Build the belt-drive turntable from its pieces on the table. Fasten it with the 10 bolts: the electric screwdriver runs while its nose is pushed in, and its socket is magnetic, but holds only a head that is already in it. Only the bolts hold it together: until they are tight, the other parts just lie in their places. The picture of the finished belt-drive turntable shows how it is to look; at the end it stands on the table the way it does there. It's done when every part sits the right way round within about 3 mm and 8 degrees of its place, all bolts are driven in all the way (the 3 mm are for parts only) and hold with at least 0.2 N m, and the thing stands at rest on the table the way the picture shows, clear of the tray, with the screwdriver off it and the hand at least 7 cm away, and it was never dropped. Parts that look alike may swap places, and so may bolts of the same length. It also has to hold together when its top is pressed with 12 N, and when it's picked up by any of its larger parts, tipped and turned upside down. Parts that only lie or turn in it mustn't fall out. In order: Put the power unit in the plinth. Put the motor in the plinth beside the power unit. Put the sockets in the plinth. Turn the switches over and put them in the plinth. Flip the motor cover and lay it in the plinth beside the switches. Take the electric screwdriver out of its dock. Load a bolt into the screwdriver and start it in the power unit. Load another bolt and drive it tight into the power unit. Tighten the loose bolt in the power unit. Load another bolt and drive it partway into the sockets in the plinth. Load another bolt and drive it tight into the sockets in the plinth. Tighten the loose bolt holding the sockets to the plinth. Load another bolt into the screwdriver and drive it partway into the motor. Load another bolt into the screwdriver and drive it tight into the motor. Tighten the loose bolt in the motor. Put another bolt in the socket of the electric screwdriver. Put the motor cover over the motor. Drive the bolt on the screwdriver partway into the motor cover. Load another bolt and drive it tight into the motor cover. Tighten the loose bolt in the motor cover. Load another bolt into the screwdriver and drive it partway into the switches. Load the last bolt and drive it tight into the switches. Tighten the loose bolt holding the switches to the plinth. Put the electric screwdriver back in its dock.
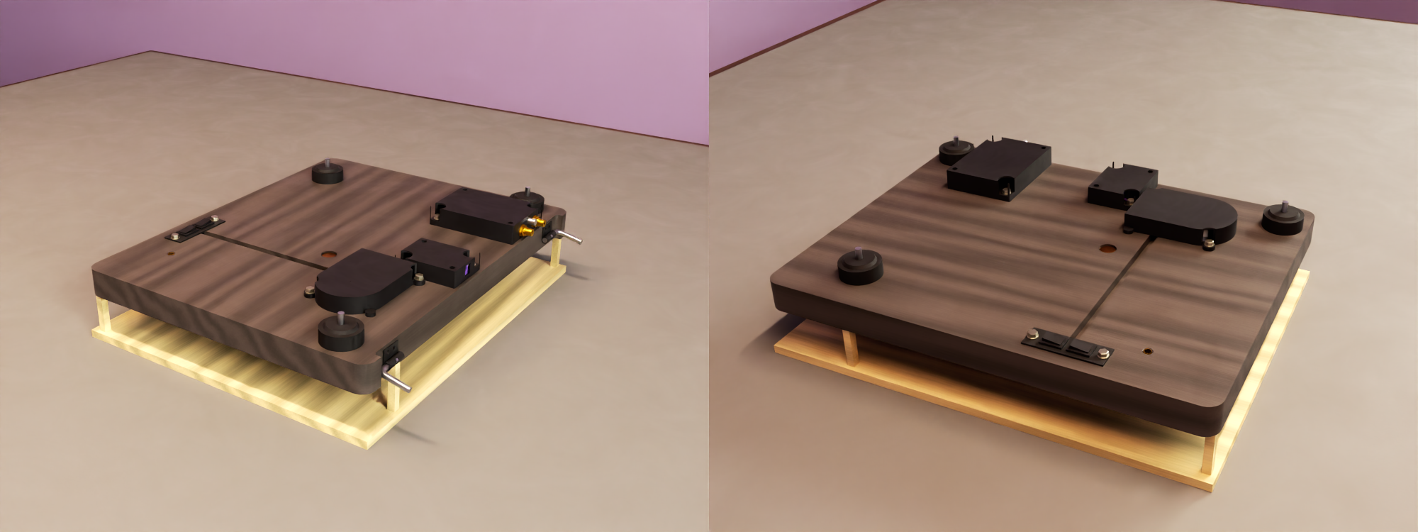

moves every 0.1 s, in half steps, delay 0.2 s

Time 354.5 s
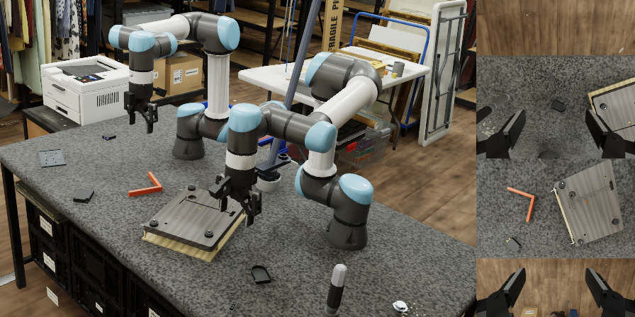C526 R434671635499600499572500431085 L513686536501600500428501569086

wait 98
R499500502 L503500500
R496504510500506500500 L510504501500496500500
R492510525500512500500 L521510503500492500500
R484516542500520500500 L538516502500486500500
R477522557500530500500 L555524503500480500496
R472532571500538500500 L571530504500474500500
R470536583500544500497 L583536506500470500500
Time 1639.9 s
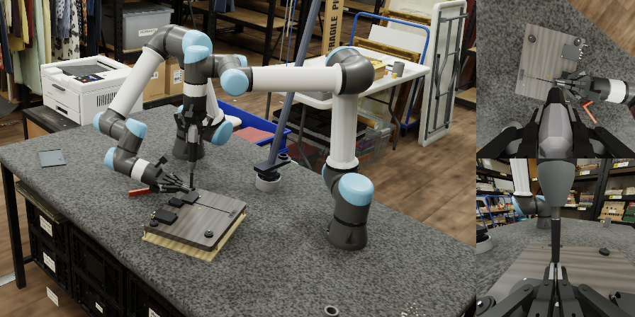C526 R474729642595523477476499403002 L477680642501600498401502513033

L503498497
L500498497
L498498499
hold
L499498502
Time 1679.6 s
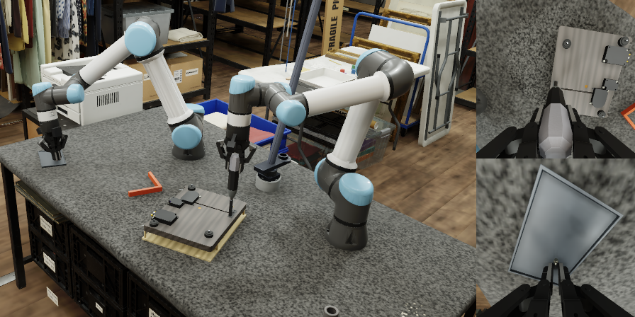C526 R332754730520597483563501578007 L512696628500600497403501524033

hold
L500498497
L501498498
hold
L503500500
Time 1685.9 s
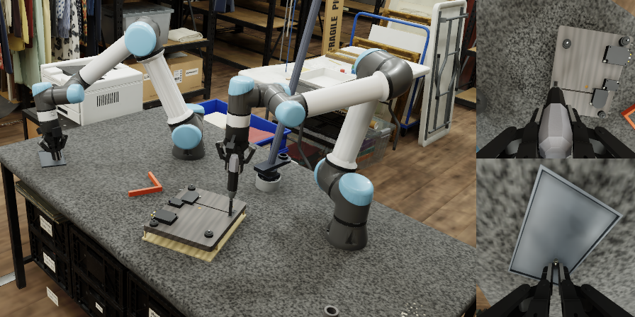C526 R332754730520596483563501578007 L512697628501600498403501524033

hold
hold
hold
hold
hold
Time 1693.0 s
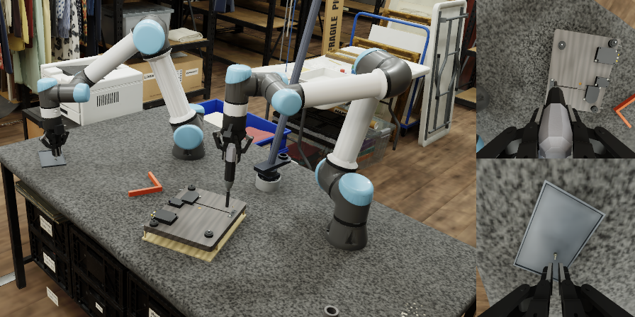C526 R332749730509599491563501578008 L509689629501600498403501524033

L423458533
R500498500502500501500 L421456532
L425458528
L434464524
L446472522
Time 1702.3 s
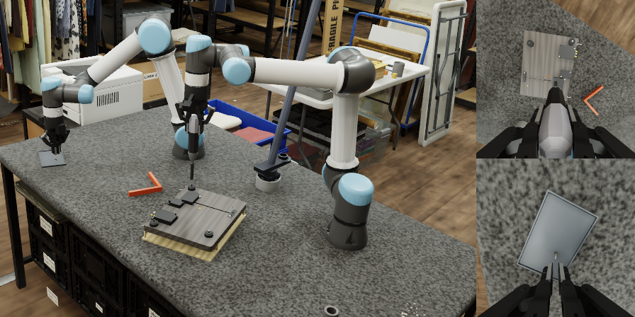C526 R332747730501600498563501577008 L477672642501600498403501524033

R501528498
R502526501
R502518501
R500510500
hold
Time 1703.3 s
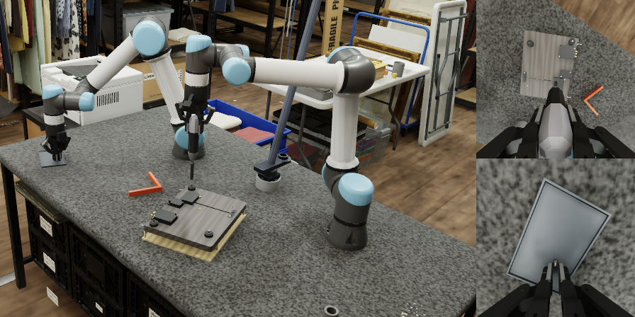C526 R332754730501600498563501577008 L477672642501600498403501524033

hold
R500504500500500500492
hold
hold
hold
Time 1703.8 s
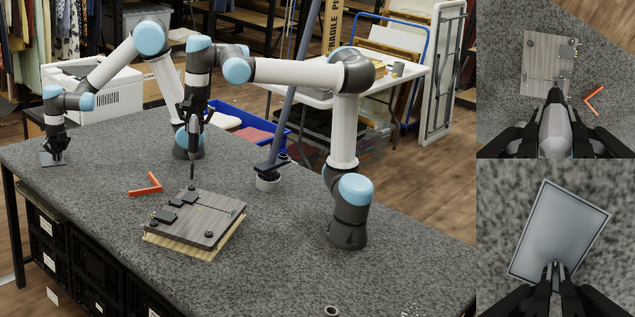C526 R332754730500600498563501577002 L477672642501600498403501524033

hold
hold
hold
hold
hold
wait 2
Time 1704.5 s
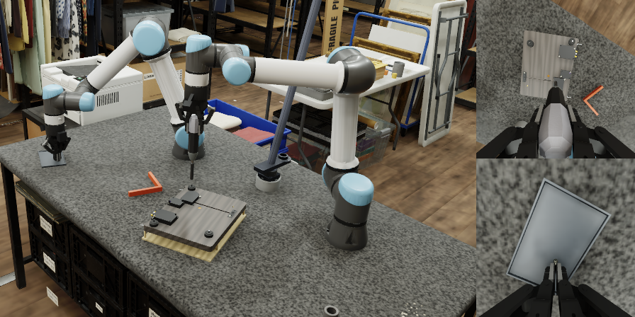C526 R332754730500600498563501577001 L477672642501600498403501524033

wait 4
R501502498
R501500498
R501494498
R500488500
R505482497500504497500
R512482492500508494500
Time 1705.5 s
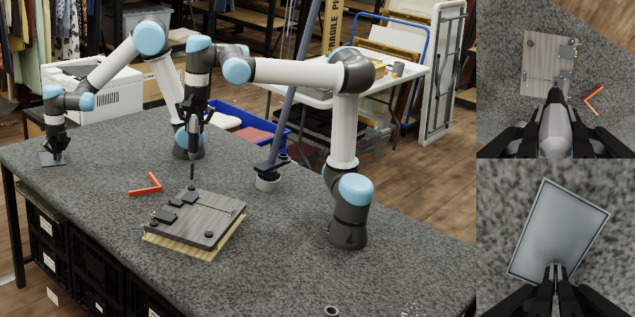C526 R333754730501600498563501577002 L477672642501600498403501524033

R527480481501514493500
R544482472499522489500
R558482461499532483500
R572484451501540477500
R582484449504544474500
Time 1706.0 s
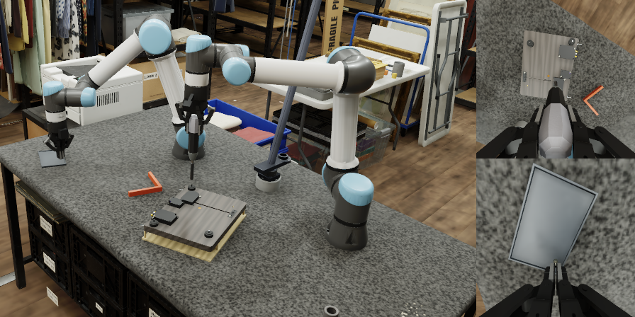C526 R339749726506600497571498570002 L477672642501600498403501524033

R585486449502546473500
R585488449505546473500
R583490445508546473500
R581490444508546473500
R580488445509544471500
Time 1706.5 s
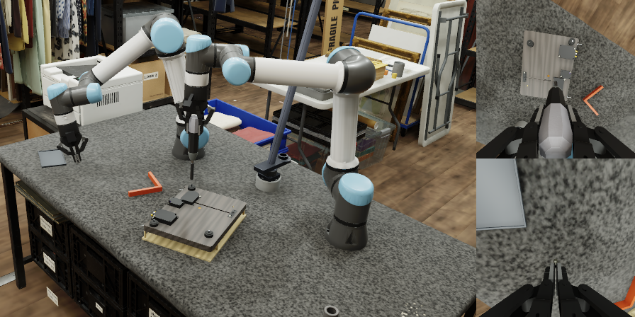C526 R360745712526596493591478535002 L477672642501600498403501524033

R582486447512542471500
R583490448515542471500
R584488446516542469500
R586486448518540468500
R587486449519540469500
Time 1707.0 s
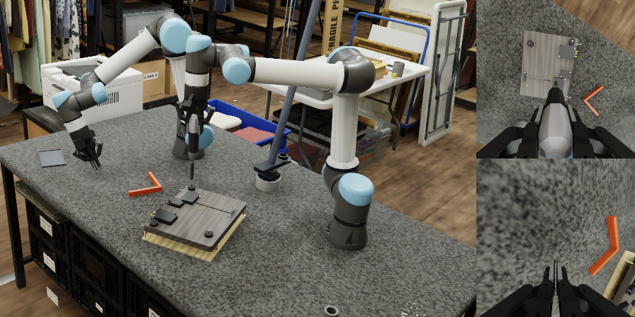C526 R381743698544589489590456497002 L477672642501600498403501524033

R586486451522538469500
R586486448523538467500
R584488446523536467500
R584490446526534467500
R583490448528532468500
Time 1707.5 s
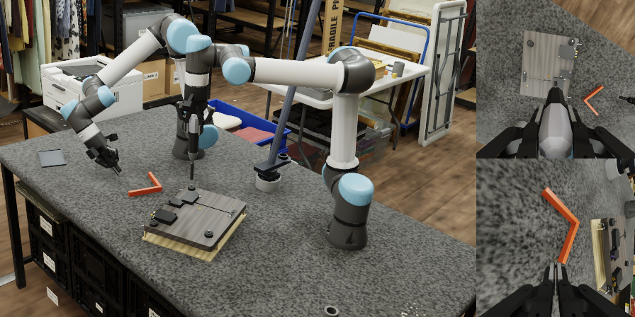C526 R407739683564575485562438453002 L477672642501600498403501524033

R580488448528530468500
R580486448529530467500
R582486447532528467500
R583486445532526467500
R584486444533524465500
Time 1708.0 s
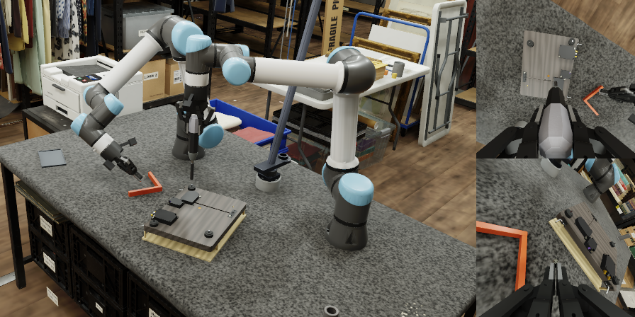C526 R428736670578561482529441425002 L477672642501600498403501524033

R583488445535524467500
R582490447535522467500
R582492447536520465500
R575492451533516468500
R567492457529512473500
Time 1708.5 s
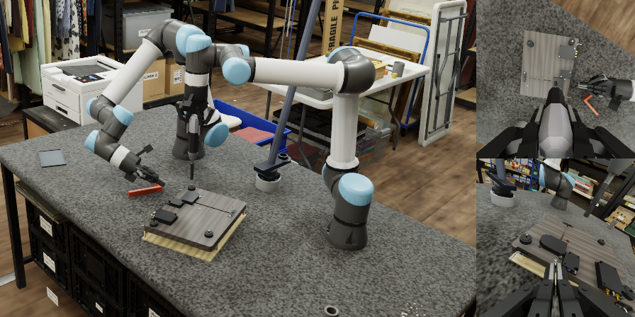C526 R451732655589541479494465406002 L477672642501600498403501524033

R556492467521510479500
R545494476516508485500
R530496484508504491500
R518498492503502497500
R508500497
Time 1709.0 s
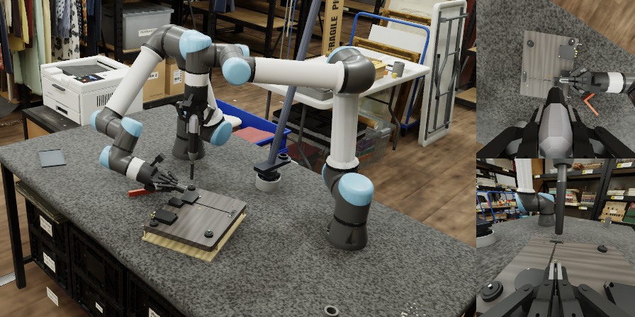C526 R470730644594524478478495403002 L477672643501600498403501524033

R507500498
hold
hold
hold
hold
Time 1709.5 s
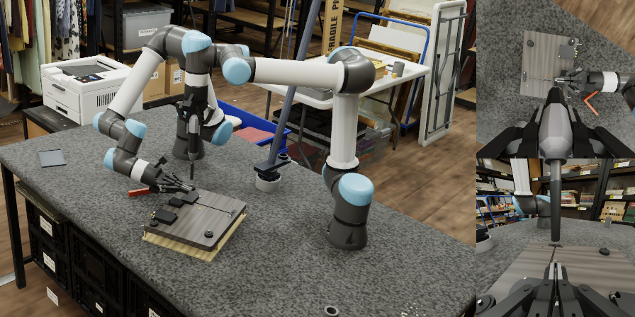C526 R474730642595523477477499403002 L477672642501600498403501524033

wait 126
L500500500
L500512500
L499524502
L499526502
L499524502
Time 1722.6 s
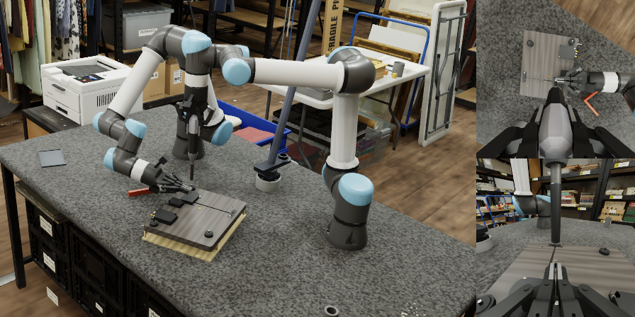C526 R474730642595523477477498403002 L477673642501600498403501524033

L498516499
R500498500 L500512500
L500504500
L500502500
hold
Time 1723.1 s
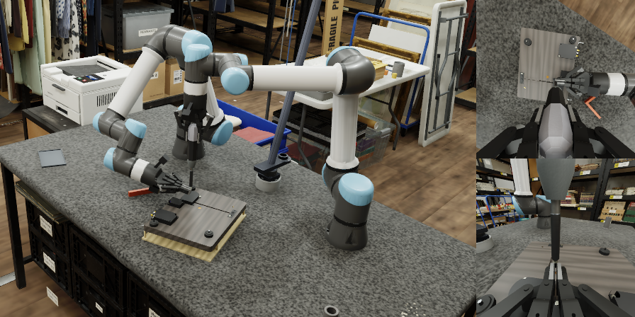C526 R474729642595523477477498403002 L476679643501600498403501524033

L501500498
L501500498
hold
L503500500
L504502498
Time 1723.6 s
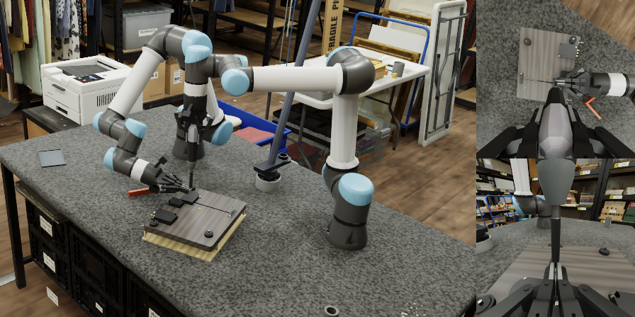C526 R474729642595523477477498403002 L477680642500600498403501524033

L500500497
L497500497
L496500502
L497500503
L499500504
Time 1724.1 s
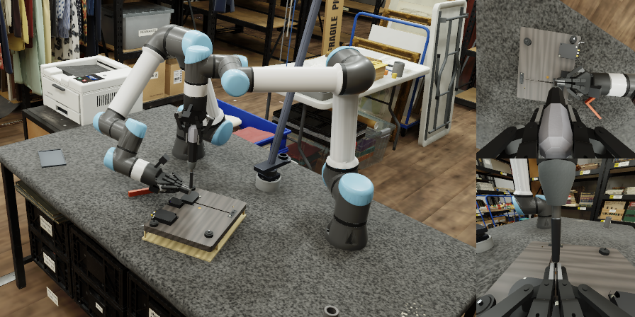C526 R474729642595523477477498403002 L477680642501600498403501524033

L502498501
L503498500
L503500497502500501500
L500500497
hold
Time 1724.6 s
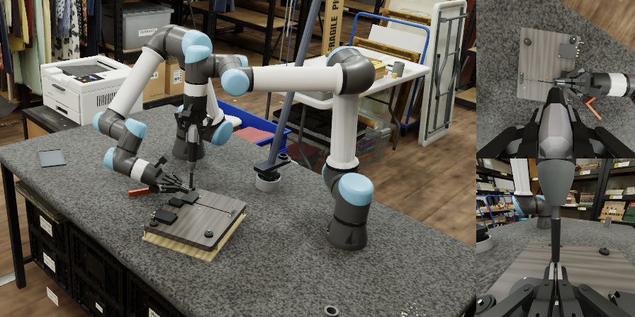C526 R474729642595523477477498403002 L477680642501600497403501524033

R500498500500500497500 L497500500
L499500502
L500500503
R500498500500500500500 L502500501
L503500500
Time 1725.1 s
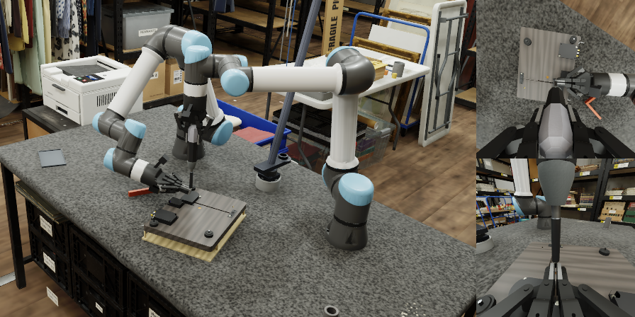C526 R474729642595522477477499403002 L476680642501600498403501524033

hold
L501500498
L498500499
hold
L499500502
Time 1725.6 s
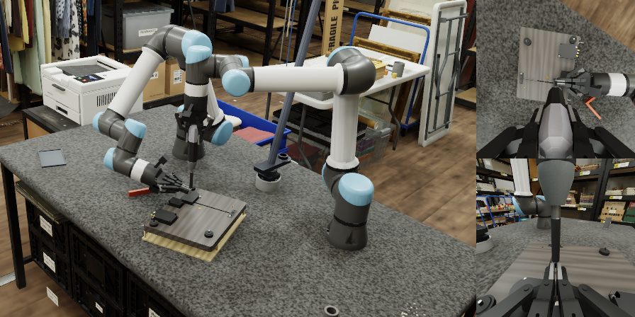C526 R474729642595522477477499403002 L477680642500600498403501524033

hold
L500502503
hold
L500500500500504500500
L500500497500522500500
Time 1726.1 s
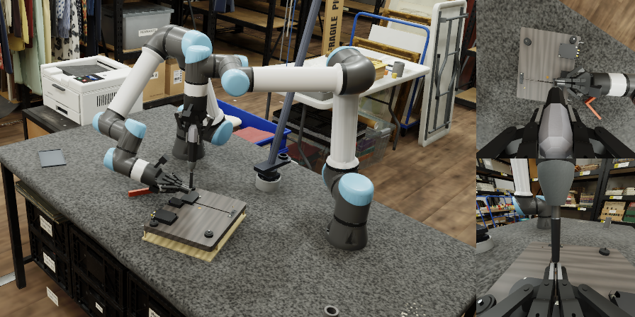C526 R474729642595522477477499403002 L477680643500600497403501524033

L500502497502538501500
L500502500500548500500
L499502502500550500500
L499502502500546500500
L498502499500534500500
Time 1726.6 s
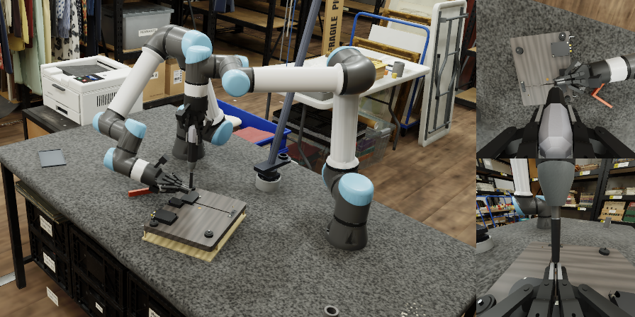C526 R474729642595522477477499403002 L477680642500600498412501548033

L498502499502506501500
L498502499502484501500
L500502500499486502500
hold
hold
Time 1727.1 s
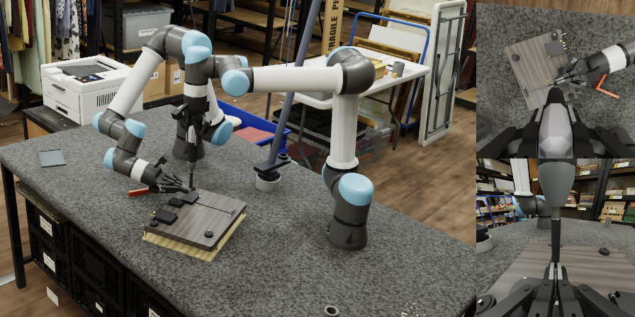C526 R474729642595522477477499403002 L476681642500600498421502562033

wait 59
L500500500
L500498500
L500496500
L500496500500498500500
L500496500502476501500
L500496500500448500500
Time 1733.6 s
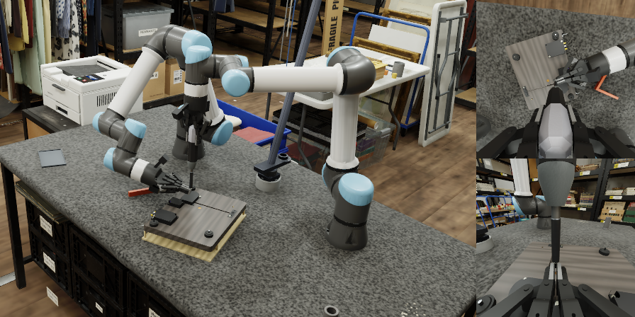C526 R474729642595522477477499403002 L477680642500600498421501561033

L500496500500436500500
L500498500500434500500
L500498500499454502500
L500500500
L500500500500498500500
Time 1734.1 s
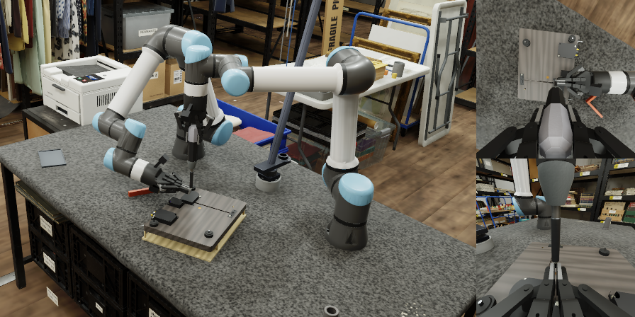C526 R474729642595522477477499403002 L477680642501600498402501521033

hold
L501500498
L504500498
L501500498
L497500497
